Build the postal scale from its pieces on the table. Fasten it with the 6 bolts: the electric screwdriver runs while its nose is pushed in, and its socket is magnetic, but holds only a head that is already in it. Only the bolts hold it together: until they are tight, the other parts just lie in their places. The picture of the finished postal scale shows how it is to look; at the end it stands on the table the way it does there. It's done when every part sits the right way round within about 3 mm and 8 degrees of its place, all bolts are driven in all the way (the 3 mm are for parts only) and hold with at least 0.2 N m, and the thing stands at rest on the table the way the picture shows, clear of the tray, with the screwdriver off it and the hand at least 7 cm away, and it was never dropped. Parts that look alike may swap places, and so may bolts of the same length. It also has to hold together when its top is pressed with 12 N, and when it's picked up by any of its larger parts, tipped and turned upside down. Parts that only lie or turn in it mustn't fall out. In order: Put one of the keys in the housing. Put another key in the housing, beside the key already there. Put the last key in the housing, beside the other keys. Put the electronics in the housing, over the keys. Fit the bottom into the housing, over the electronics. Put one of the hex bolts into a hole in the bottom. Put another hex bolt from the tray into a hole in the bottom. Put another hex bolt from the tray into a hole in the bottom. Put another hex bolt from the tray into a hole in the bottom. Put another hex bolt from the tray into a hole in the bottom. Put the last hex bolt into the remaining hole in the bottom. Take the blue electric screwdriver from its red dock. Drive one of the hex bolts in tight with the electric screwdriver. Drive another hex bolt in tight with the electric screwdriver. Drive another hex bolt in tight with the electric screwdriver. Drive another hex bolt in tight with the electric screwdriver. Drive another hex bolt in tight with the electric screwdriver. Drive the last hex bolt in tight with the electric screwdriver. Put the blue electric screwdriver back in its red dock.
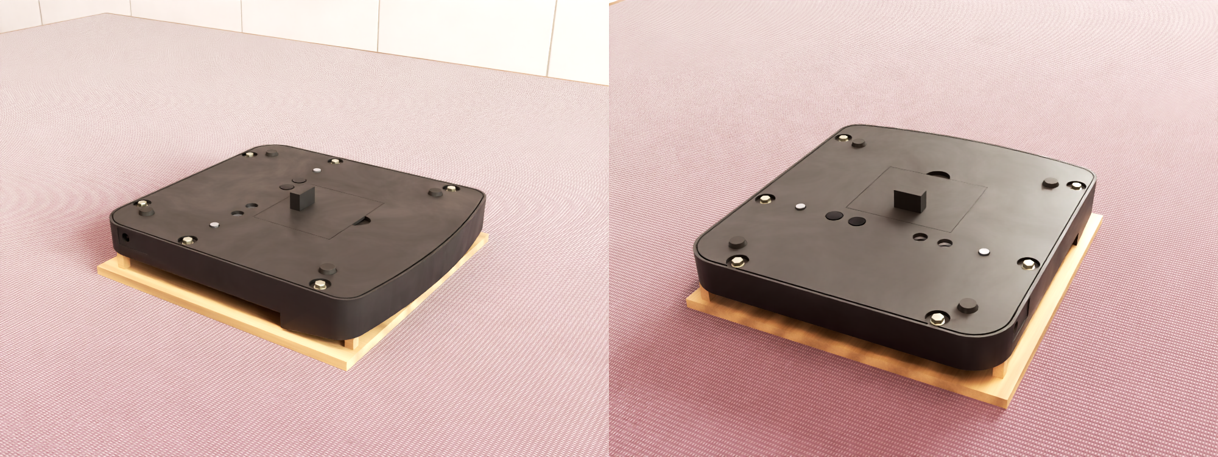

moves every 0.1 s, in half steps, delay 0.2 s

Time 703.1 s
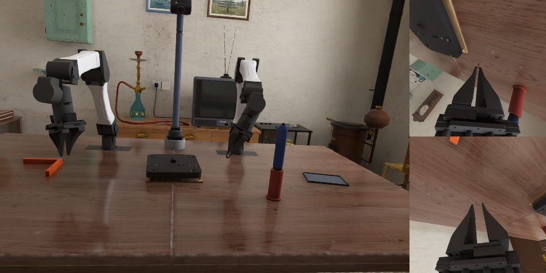C513 R394574464519597483564501577018 L520578499456582464590538477006

L412492546446582498500
L415492550445582500500
L417492553446580503500
L421492555448576503500
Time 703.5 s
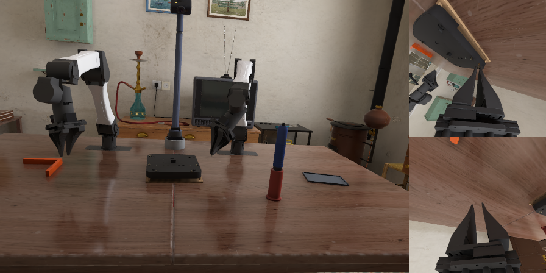C513 R394574464519597483564501577018 L507579507444576467574527439006

L429498556454566506500
L441506555460556506500
L455516548472542505500
L469524536481530505500
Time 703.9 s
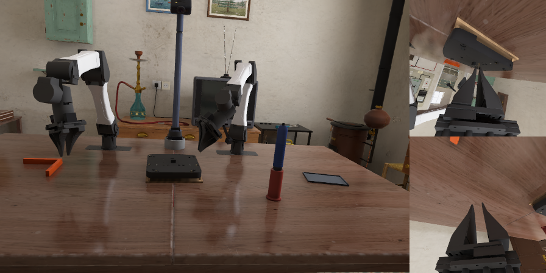C513 R394574464519597483564501577018 L496579516433570473548513413006

L481530524488520501500
L488532517496512500500
L492522508
L494514504
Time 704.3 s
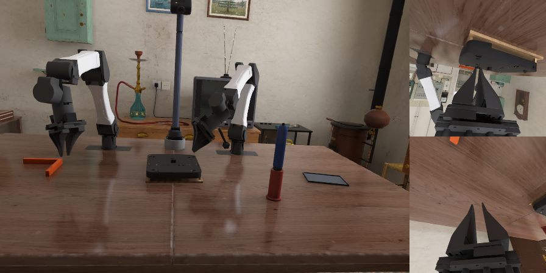C513 R394574464519597483564501577018 L493584523430568478535507407006

hold
hold
L496510505
hold
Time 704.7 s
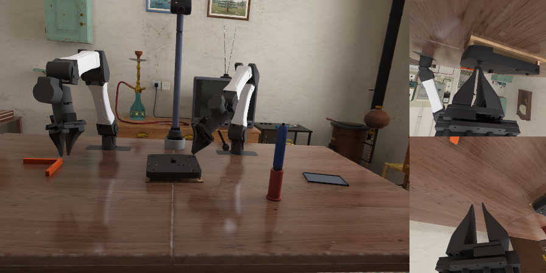C513 R394574464519597483564501577018 L493585523429567478535506406006

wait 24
L496506500502502501500
L495504496504498500500
L493504495506496501500
L494504493
L492502492504496500500
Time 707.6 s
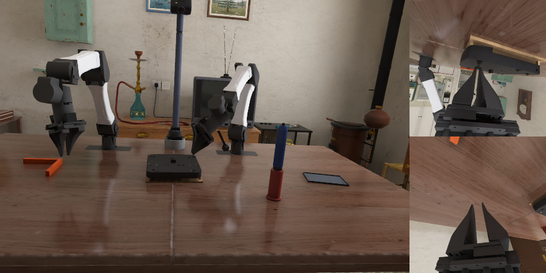C513 R394574464519597483564501577018 L492585523430568479535506406006

L493500490504498502500
L491500490504498502500
L491500490
L493502490502500501500
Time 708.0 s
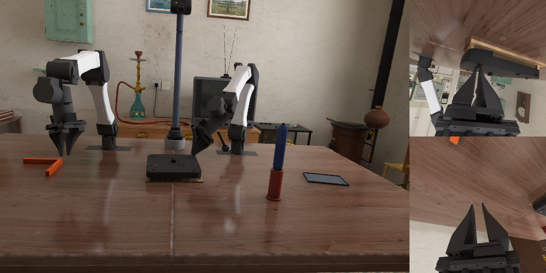C513 R394574464519597483564501577018 L492586523430569479536509407006

L495504491500502500500
L499506497
L502508505
L503508508
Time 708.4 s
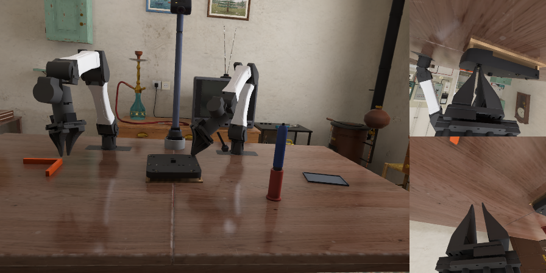C513 R394574464519597483564501577018 L492587522430569480536509407006

hold
hold
L501508507501502498500
hold
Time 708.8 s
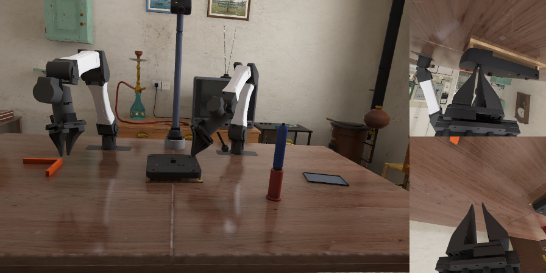C513 R394574464519597483564501577018 L492587522430569479536509407006

hold
hold
hold
hold
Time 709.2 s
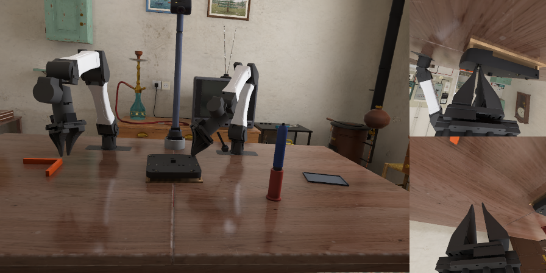C513 R394574464519597483564501577018 L492587522430569480536509407006

hold
hold
hold
hold
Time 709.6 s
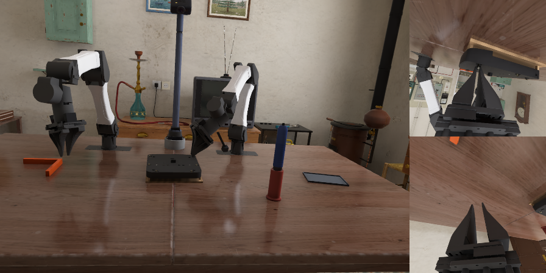C513 R394574464519597483564501577018 L492587522430569480536509407006

hold
hold
hold
hold
